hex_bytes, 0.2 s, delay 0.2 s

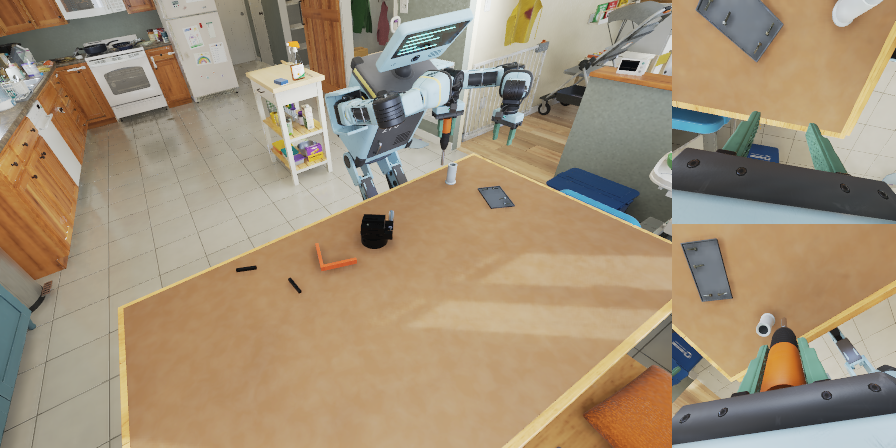R 386 597 1265, 0 100 0, -99 0 -16, 36. L 646 676 1315, 0 100 0, -49 0 87, 60. Base. Camera 1617, -7 63 77, 99 11 0

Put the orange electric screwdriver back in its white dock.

800800800800800800C3680080080080080080073880D8FE800
